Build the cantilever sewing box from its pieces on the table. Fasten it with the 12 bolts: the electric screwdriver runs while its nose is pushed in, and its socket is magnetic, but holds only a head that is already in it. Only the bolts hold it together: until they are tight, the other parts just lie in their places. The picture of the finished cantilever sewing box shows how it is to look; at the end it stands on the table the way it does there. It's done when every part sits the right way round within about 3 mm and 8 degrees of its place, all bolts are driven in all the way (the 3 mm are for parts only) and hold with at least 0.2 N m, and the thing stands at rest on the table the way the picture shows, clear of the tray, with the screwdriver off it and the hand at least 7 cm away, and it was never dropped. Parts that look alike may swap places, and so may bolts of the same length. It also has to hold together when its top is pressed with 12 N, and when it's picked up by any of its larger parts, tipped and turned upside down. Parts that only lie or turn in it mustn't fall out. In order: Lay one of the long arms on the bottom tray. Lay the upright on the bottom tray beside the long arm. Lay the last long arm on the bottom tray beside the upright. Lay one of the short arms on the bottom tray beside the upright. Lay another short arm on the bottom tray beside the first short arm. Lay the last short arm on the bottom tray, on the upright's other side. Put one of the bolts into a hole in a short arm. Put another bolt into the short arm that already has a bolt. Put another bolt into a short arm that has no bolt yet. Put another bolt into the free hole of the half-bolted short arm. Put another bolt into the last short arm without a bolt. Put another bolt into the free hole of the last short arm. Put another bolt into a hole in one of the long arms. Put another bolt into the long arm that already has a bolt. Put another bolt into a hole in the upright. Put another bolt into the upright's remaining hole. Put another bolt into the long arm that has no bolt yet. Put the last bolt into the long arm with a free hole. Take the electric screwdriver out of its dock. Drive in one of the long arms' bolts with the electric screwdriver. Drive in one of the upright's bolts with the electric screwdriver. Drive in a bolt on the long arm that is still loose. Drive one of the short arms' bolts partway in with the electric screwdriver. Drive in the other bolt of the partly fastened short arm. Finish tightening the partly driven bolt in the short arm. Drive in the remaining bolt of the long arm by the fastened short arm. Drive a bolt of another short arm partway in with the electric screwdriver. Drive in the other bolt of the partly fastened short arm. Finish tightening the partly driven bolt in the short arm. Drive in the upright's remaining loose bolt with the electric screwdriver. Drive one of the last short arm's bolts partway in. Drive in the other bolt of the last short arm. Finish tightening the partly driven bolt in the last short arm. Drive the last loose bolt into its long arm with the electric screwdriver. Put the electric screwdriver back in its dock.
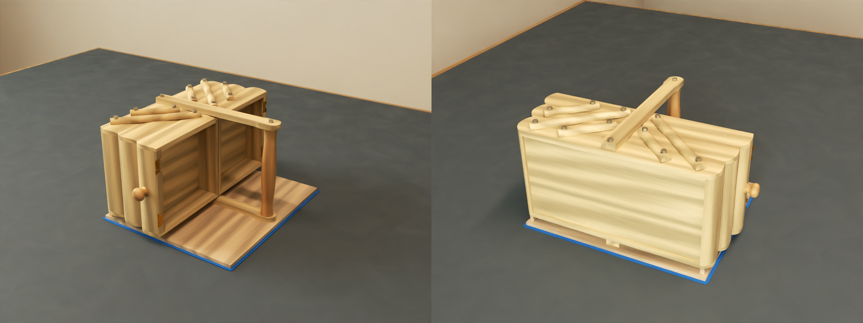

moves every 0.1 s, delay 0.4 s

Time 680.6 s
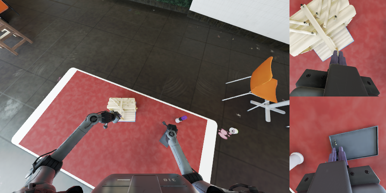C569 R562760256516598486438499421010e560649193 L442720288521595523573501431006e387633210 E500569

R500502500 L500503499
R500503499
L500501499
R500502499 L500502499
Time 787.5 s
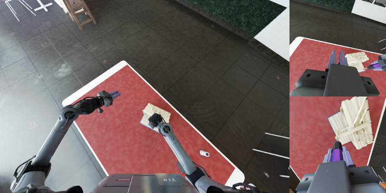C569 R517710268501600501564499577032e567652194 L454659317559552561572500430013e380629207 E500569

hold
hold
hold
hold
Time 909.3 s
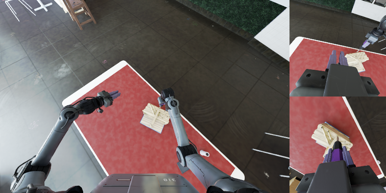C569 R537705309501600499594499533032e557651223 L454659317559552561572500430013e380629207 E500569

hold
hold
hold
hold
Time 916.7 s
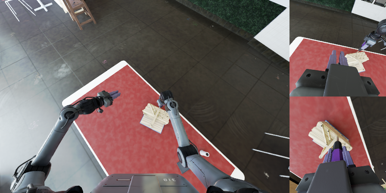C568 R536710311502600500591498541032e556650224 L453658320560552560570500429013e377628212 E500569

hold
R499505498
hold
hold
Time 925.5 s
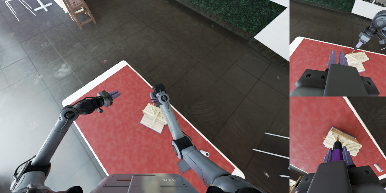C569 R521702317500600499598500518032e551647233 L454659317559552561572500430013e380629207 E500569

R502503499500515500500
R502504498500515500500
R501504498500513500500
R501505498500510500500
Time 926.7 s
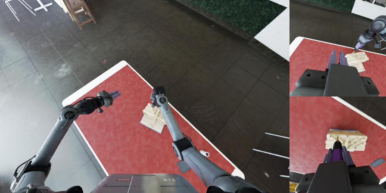C569 R522707315501600498598499481032e552648231 L454659317559552561572500430013e380629207 E500569

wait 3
R500500501
R500501501
R500501501
R500501500
R500501501
R500501501
R500501501
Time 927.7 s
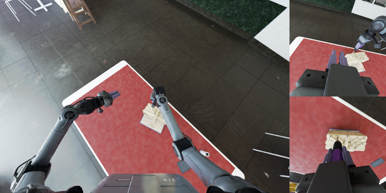C569 R522708315501600498598499481032e552648231 L454659317559552561572500430013e380629207 E500569

hold
R500501499
hold
R500502499
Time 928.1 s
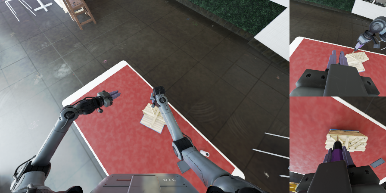C569 R522708316500600498598499481032e552648232 L454659317559552561572500430013e380629207 E500569

hold
R500501499
hold
hold
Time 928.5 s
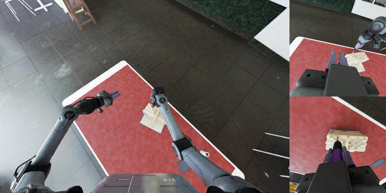C568 R521708318500600499598499479032e549647233 L453658320560552560570500429013e377628212 E500569

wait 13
R500498499
R500494499
R500488501
R499483503
R499485503
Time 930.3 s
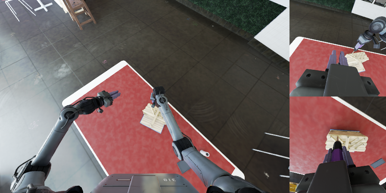C568 R521708318500600499598499479032e549647233 L453658320560552560570500429013e377628212 E500569

R500490502500500499500
R501495501
R500497501
hold
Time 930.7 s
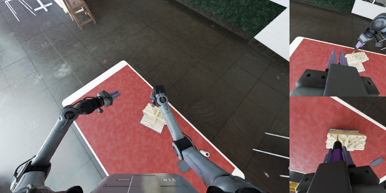C569 R522703316500600498598499481032e552648232 L454659317559552561572500430013e380629207 E500569

hold
hold
hold
hold
hold
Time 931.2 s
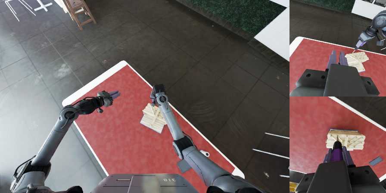C569 R522702316501600498598498481032e552648233 L454659317559552561572500430013e380629207 E500569

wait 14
R500501500501499500500
R501503501501497500500
R501505501500496500500
R500504501500497501500
R500504501500497501500
R500505500500497500500
R500504501500497500500
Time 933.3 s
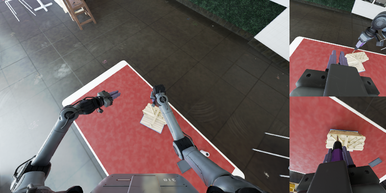C569 R522703316501600499599498484032e553648232 L454659316559552561572500430013e380629207 E500569

R500503501
R501503501
hold
R500499500
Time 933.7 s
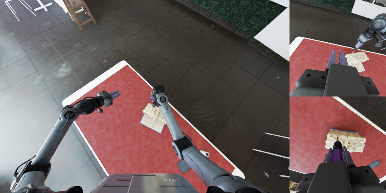C569 R522706316501600499599499488032e552648232 L454659317559552561572500430013e380629207 E500569

hold
hold
hold
hold
hold
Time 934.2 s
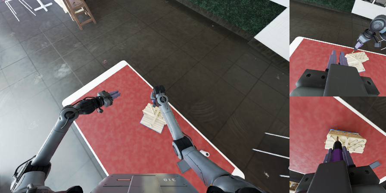C569 R522707316501600499599499489032e552648232 L454659317559552561572500430013e380629207 E500569

hold
R500499500
R500500500
R500501500
R500502499
R499502499
R499502499
R500501500
R500502500
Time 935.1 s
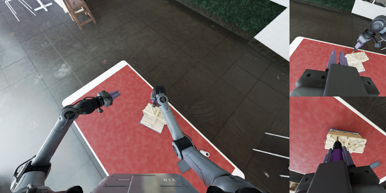C569 R522707316501600499599499489032e552648232 L454659317559552561572500430013e380629207 E500569

R500502499
R500502499
R500502499
hold
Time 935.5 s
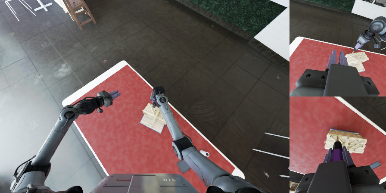C569 R522709316501600499599499489032e552648232 L454659317559552561572500430013e380629207 E500569

hold
R500501500
hold
hold
hold
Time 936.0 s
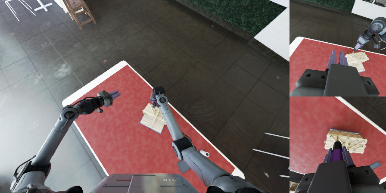C568 R521708318501600499599499487032e549647234 L453658320560552560570500429013e377628212 E500569

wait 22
R500501499
hold
R500500498
hold
hold
R500500499
hold
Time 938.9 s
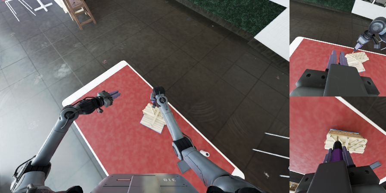C569 R522709316501600499599499489032e552648232 L454659317559552561572500430013e380629207 E500569

hold
hold
hold
hold
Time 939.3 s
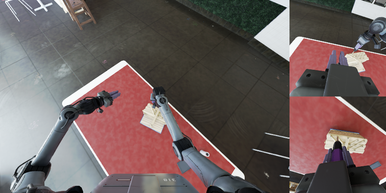C569 R522709315501600499599499489032e552648231 L454659317559552561572500430013e380629207 E500569

hold
hold
hold
hold
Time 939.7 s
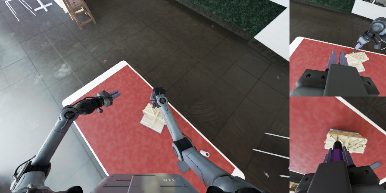C569 R522709315500600499599499489032e552648231 L454659317559552561572500430013e380629207 E500569

hold
hold
hold
hold
